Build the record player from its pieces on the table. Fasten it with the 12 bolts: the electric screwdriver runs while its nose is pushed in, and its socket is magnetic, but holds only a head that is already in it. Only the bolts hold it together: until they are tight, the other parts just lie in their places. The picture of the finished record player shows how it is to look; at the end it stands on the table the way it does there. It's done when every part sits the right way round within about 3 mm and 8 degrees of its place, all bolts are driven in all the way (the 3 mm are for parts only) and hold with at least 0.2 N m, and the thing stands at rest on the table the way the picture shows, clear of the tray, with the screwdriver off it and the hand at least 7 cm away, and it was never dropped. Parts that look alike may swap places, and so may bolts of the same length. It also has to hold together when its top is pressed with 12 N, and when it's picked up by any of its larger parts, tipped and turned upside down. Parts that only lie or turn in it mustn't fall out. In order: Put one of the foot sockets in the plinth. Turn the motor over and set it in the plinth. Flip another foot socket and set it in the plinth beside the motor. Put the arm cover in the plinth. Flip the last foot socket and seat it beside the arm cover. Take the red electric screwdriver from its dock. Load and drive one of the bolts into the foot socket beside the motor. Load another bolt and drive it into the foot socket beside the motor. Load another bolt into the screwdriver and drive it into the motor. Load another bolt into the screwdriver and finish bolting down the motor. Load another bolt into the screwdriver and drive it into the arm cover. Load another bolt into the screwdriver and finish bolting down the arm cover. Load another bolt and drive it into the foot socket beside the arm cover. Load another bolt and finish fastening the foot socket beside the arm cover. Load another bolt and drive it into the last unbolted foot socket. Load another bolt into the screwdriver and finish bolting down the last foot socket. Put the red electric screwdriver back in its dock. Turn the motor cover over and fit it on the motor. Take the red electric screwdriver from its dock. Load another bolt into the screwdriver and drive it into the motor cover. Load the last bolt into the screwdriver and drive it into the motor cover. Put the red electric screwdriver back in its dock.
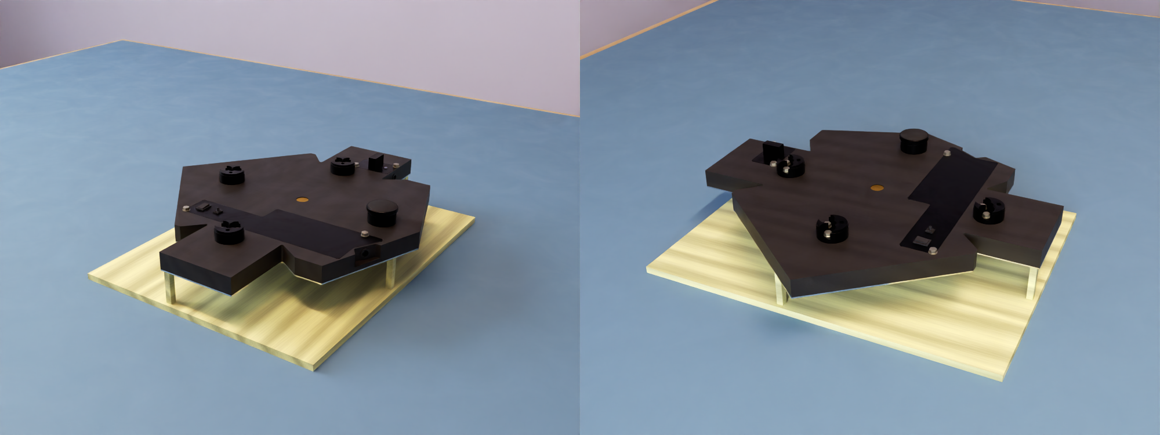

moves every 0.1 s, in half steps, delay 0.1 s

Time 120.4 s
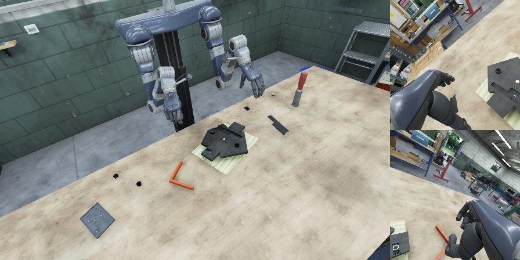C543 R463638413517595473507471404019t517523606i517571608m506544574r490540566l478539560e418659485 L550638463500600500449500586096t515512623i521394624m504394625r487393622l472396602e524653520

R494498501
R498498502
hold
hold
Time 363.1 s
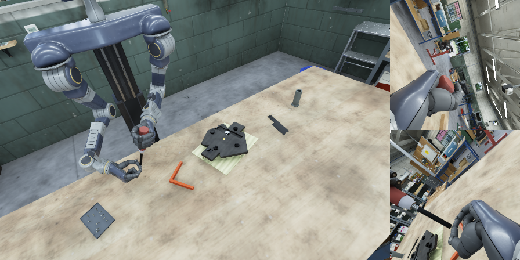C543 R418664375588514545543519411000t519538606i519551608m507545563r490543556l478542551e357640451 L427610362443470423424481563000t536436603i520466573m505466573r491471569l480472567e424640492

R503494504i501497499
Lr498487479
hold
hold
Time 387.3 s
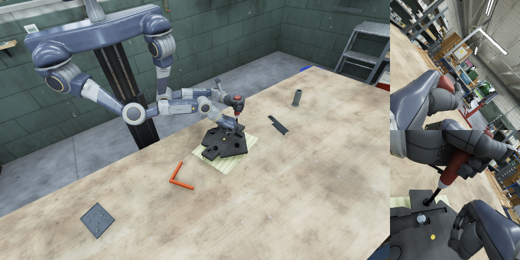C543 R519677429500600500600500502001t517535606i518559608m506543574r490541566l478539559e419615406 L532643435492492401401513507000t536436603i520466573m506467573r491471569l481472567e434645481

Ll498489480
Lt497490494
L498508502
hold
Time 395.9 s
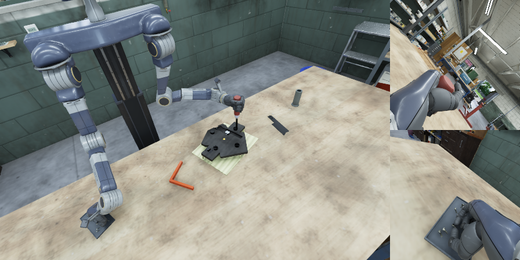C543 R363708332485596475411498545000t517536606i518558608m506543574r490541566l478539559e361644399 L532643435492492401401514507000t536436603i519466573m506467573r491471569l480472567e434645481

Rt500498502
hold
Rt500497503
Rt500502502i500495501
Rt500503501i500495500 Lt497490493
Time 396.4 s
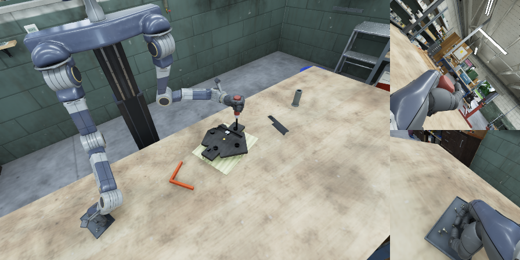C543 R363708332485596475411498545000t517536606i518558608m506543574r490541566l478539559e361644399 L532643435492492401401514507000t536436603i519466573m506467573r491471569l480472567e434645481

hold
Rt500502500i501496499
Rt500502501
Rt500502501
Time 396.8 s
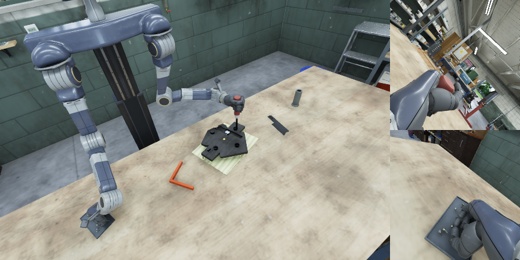C543 R363708332485596475411498545000t518539605i519553607m506543574r490541566l478539559e361644399 L532643435492492401401514507000t536436602i519466573m506467573r491471569l480472567e434645481

Rt500498500i500499500
Rt500501499i500497499m500500499r500500499l501500499
Rt500503498i500496497m500500497r500500497l501500497 Lt498490495
hold
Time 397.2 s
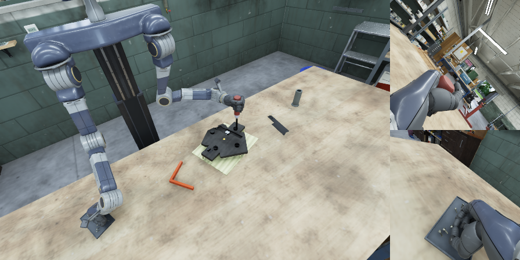C543 R362708332485596475411498546000t518539605i519552607m506543573r490541565l479539559e361644399 L532643435492492401401514507000t536436602i519466573m506467573r491471569l480472567e434645481

Ri501496498m500500497r500500497
Rm500500497r500500497l500500498
Rm500500497l500500498
Rm500500497r500500497l500501498e518504510
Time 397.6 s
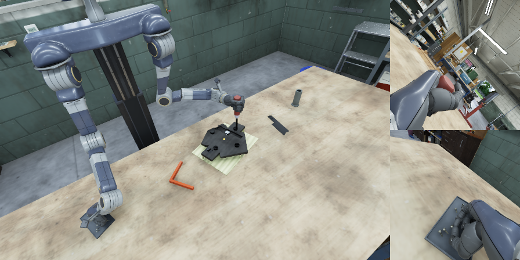C543 R362708332485596475411498545000t518539605i519552607m506544569r490541561l479539556e361644399 L532643435492492401401514507000t537436604i519466573m506467573r491471569l480472567e434645481

Rm500500497r500500497l501501498
R501500504m500500497l500501498 Lt497489493
R501494504m500500497r500501497l500501498
R500488502m500500497l500500498
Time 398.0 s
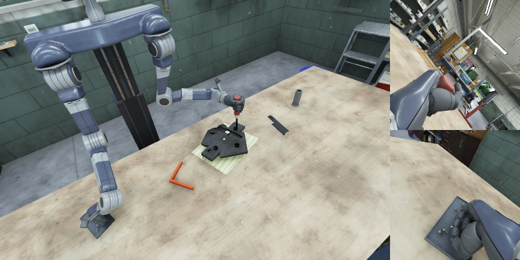C543 R362708332485596475411498546000t518539605i520552607m506544566r490541558l479540553e363644401 L532643435492492401401514507000t537436604i519466573m506467573r491471569l480472567e434645481

R500484502m500501498l500501498 Lt497489492
Rm500501498r499501499
R498496502 Ll498489480
Rr499501499
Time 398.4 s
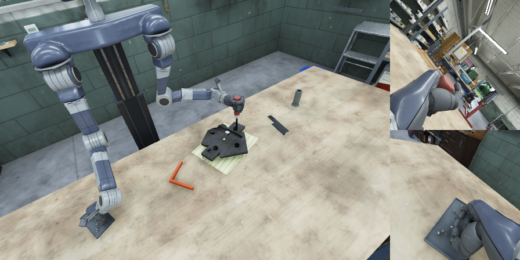C543 R362706332485596475411498546000t518539605i520552607m506545563r490542556l478541551e363645401 L532643435492492401401514507000t536436602i519466573m506467573r491471569l480472567e434645481

Rr500501499
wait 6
Li502492481
Rt501504498 Lt498490494
Lm499489481
hold
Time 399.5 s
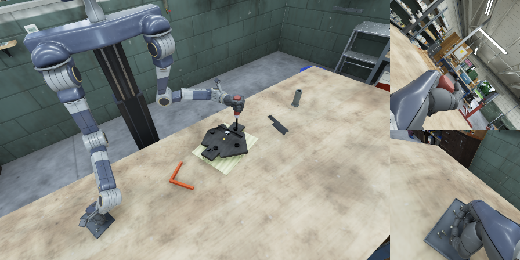C543 R362706332485596475411498546000t518539605i520552607m506545563r490543556l478542551e363645401 L532643435492492401401514507000t536436602i520466573m506467573r491471569l480472567e434645481

hold
hold
Lt497490494
hold
hold
hold
Lm500489481
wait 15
R502494502 L501508504
R502484502 L501504504
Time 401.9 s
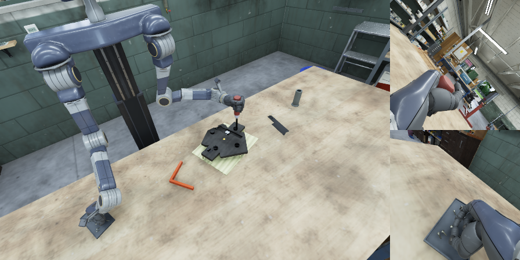C543 R362705332485596475411498546000t518539605i520552607m506545563r490543556l478542551e363645401 L532643435492492401401514507000t536436603i520466573m505467573r491471569l480472567e434645481

R502474502498498500500 L501498504
R505466503496494499500 L501488504498500500500
R507462505493488497500 L496476501500500502500
R509460507492482497500 L491458491
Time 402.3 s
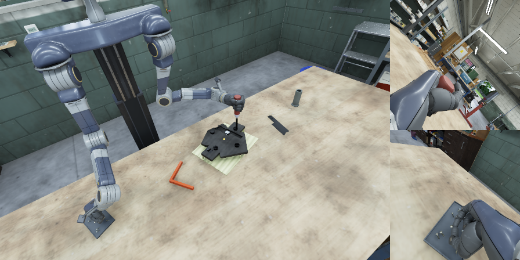C543 R364698332487595472409500541000t518539605i520552607m506545563r490543556l478542551e362646405 L532640435492492401401513507000t536436603i520466573m505467573r491471569l480472567e434645482

R509462509488476498500 L483450478503502504500
R509470509485472496500 L472458460503502508500
R510478511485470494500 L463470443505502509500
R512480510485468494500 L457484428506502511500
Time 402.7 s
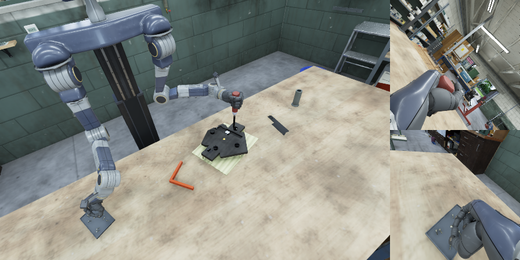C543 R367691334497592461402506521000t518539605i520552607m506545563r490543556l478542551e358647416 L527632426491494401401508508000t536436603i520466573m505467573r491471569l480472567e429643488

R513480508485468496500i500497498 L454494420506504515500
R513478508485468496500 L454496420506504515500
R516476510485468496500 L454496422508504513500
R513478508483470496500 L452498420508504515500
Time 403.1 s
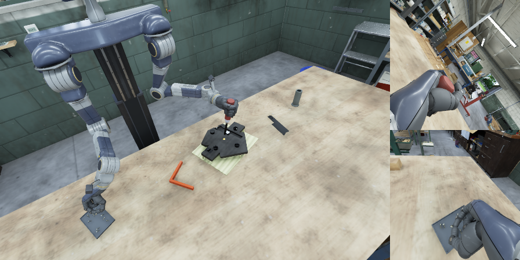C543 R371686335511587452401510496000t518539605i519552607m506545562r490543556l478542551e355646429 L517631408489497401401496512000t536436603i520466573m505467573r491471569l480472567e427640495

R515482508483470494500 L448498419508504515500
R520484509485470494500 L445500417508504515500
R526486512487472496500 L445500415508504515500
R533494515487474496500 L445500415506504515500
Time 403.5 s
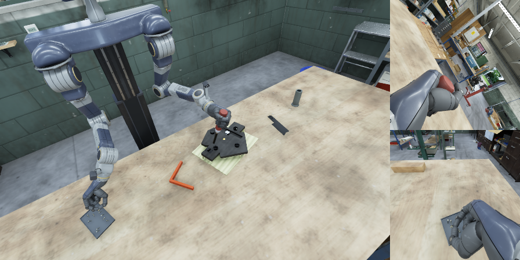C543 R376682337525581447405512473000t518539605i519552607m506545562r490543556l478542551e351644440 L505631389485500401402484515000t536436603i520466573m505467573r491471569l480472567e431641496

R539498517487476496500 L449502417508502515500
R543500518487476496500 L452502420508502515500
R545502518489476496500 L454500422508504515500i502491481
R547502517489478496500 L454498422508504515500m501489481
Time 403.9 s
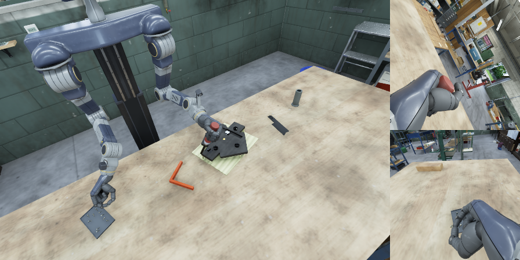C543 R386682340538575446412511454000t518539605i519552607m506545562r490543556l478542551e348641446 L494632370482502402405473517000t536436603i520466573m505467572r491471569l480472567e435644487

R551500517487478496500 L456498422508504515500
R551500519487476496500 L454498420508504515500
R552500521489476496500 L450496420508504515500
R550498521490476498500 L450494422508504515500t498490493m500489481l497490480
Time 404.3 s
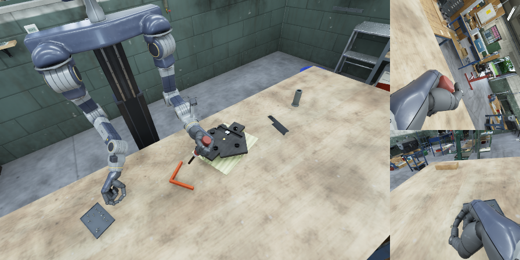C543 R398682344549569447422509439000t518539605i519552607m506545562r490543556l478542551e345640448 L484631352479504402409462518000t536436603i520466573m506467572r491471568l480472567e450647477

R549498519490476498500 L452494422509504517500
R551500519489478496500 L452496418509504517500
R551500519487478496500 L451496416508504515500e566476413
R549500517487476496500 L447494417508504515500
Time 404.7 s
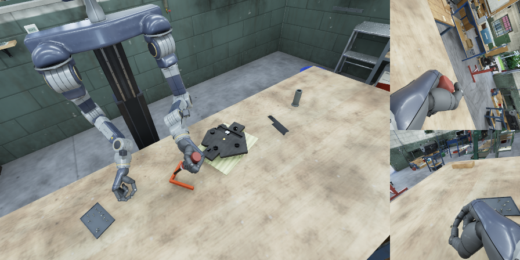C543 R410682348560564451434505425000t518539605i519552607m506545562r490543556l478542551e342639448 L473631333475506403415451519000t537435602i520466573m506467572r491472567l480472567e465644459

R547500517489476496500 L446494421508504515500r498486482l498489480
R541500516491480495500 L451498430506504513500
R533498515492484497500 L461500443506504511500r498486483
R524498511494488499500 L476498461505502509500t497491494l499489479
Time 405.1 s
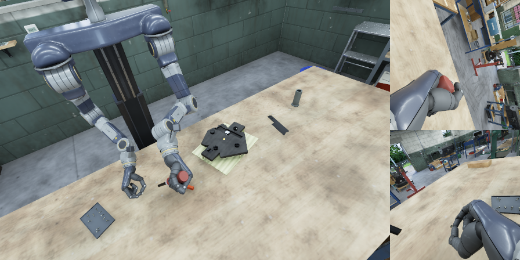C543 R419682351568559456446500416000t518539605i519552607m506545562r490543556l478542551e341639447 L463631317472507404421442519000t537435602i520466573m506467572r491472567l480472567e470637443

R513498506498492498500 L487496478505502505500m499489481e510482470
R505498503 L495498493
R501498504 Lt497491495r499486484
hold
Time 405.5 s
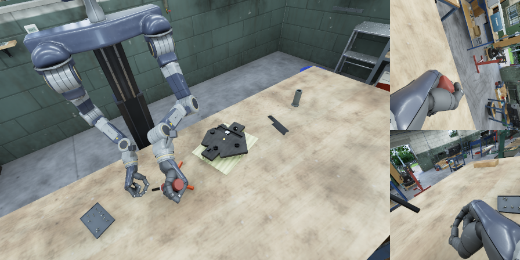C543 R421682352570558458449500414000t518539605i519552607m506545562r490543556l478542551e341639447 L461631314471508405422440519000t536435602i519466573m505467572r491472567l480472567e471635439

L498498502l498490479
Lr498486484
Lm500489481
hold
hold
hold
Lr499485485
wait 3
R500500502498500500500
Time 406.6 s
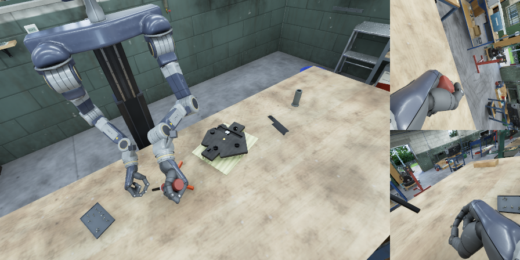C543 R421682352570558458449500414000t518539605i519552607m506545562r490543556l478542551e341639447 L461631314471508405422440519000t536436602i519466573m505467572r492472568l480472567e471635439

hold
Lm501489481
R498498502 Lr498485485
hold
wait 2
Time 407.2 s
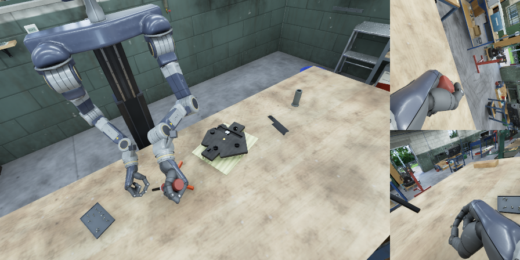C543 R421682352570557458449499414000t518539605i519552607m506545562r490543556l478542551e341639447 L461631314471508405422440519000t536436602i519466573m506467572r491472568l480472567e471635439

Lm500489481
Ll499489479
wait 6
Ll498490479
hold
hold
R502496502 Lm499489481
R508492499496504501500
R515484494492506503500
R525472488487510506500
R534462485483512507500 Lt498491494
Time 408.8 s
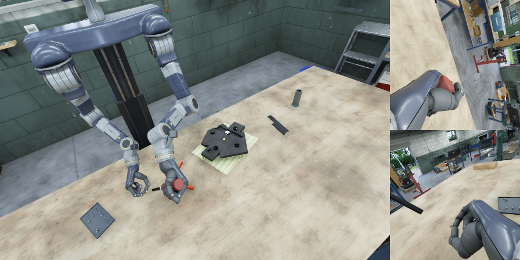C543 R424679350568557453446495416000t518539605i519552607m506545562r490543556l478542551e343641443 L461631314471508405422440519000t536436602i519466573m505467572r491471568l480472567e471635439

R536460485483512507500 Lm500489481
R534462487485510506500
R527470490490508503500
R519478493494504503500
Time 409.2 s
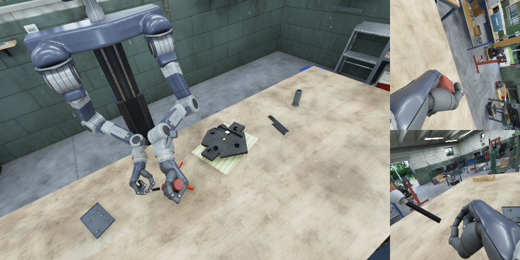C543 R431671346561554441440483422000t518539605i519552607m506545562r490543556l478542551e348645432 L461631314471508405422440519000t536435602i519466573m505467572r491472568l480472567e471635439

R510488497 Lr498485485
R504494499t500504498
hold
hold
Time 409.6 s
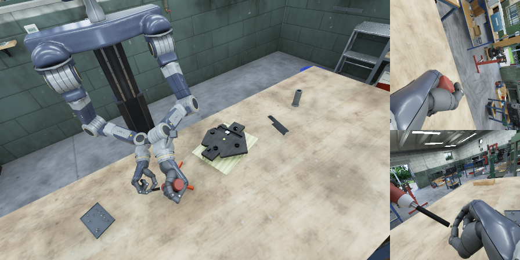C543 R433669345559553440439481423000t518539605i519552607m506545562r490543556l478542551e349645430 L461631314471508405422440519000t536435602i519466573m505467572r491471568l480472567e471635439

hold
hold
Lm501489481
hold
hold
hold
Lm500489481
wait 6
Lr498486483
hold
hold
Ll499489480
Lt497491495
Lr499487483
R500498500
R502496500
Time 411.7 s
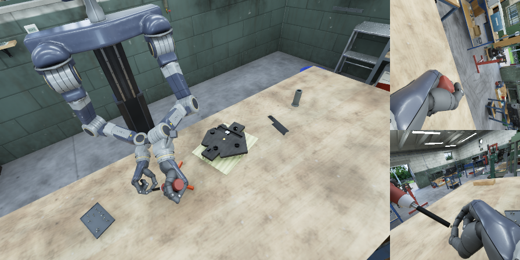C543 R433669345559553440439481423000t518539605i519552607m506545562r490543556l478542551e349645430 L461631314471508405422440519000t536436603i519466573m506467572r491471569l480472567e471635439

R502496500 Lm499489481
Lt497490494r498487482l498490480
hold
hold
Lm500489481
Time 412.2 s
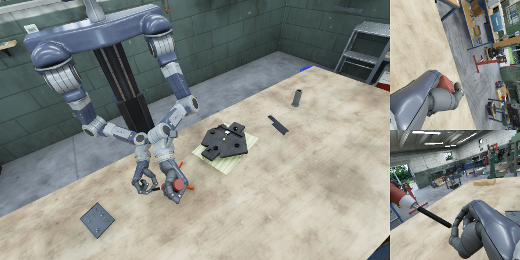C543 R434668345559553440439481423000t518539605i519552607m506545562r490543556l478542551e349646429 L461631314471508405422440519000t536436603i519466573m505467572r491472568l480472567e471635439

hold
hold
Lr499486484
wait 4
Lt498490493
hold
Lm501489481
Lr499485485
hold
R501500504
hold
R500498502
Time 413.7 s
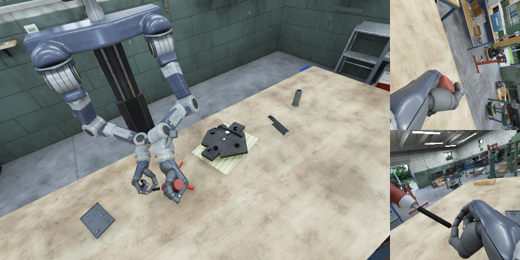C543 R434669345559553440439481423000t518539605i519552607m506545562r490543556l478542551e349646429 L461631314471508405422440519000t536435602i519466573m506467572r492472568l480472567e471635439

Ri500497499 Lr498485485
Lm500489481
hold
hold
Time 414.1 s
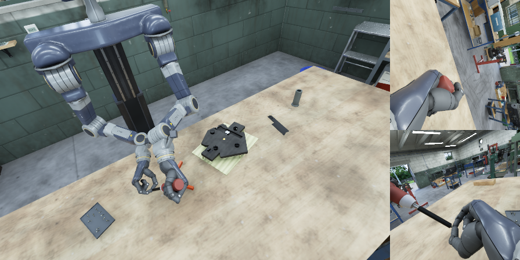C543 R434668345559553440439481423000t518539606i519552608m506545562r490543556l478542551e349646429 L461631314471508405422440519000t536435602i519466573m506467572r491472568l480472567e471635439

Lt497491494
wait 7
Lm499489481
hold
R500496502 Lr498485486
R502496502
R502496500t501505497
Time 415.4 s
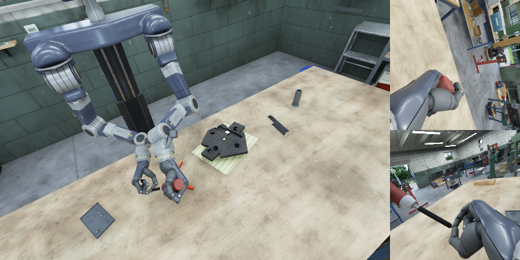C543 R434668345559553440439481423000t517539606i519552608m506545562r490543556l478542551e350646429 L461631314471508405422440519000t536435602i519466573m505467572r491471568l480472567e471635439

R502496500
Ll499489480
Lm500489482
hold
Li503492481
R500498502
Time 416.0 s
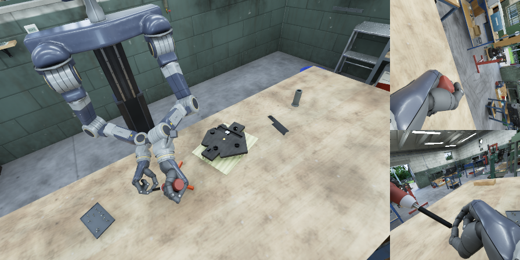C543 R434668345559553440439481423000t517539606i519552608m506545562r490543556l478542551e350646429 L461631314470508405422440519000t536435602i520466573m505467572r491471568l480472567e471635439

hold
Lm501489481
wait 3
Ll498490480
R498500502
R495502505
R493504505
R493506505500502500500 Lm500489482
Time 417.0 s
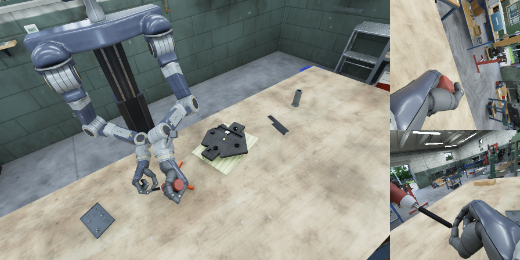C543 R434669345560553440439481423000t518539606i519552608m506545562r490543556l478542551e349645430 L461631314471508405422440519000t536435602i520466573m506467572r491471568l480472567e471635439

Lr498486485
hold
hold
hold
Li502491481
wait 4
Lm499489481
hold
Lr499485485
Ll499489480
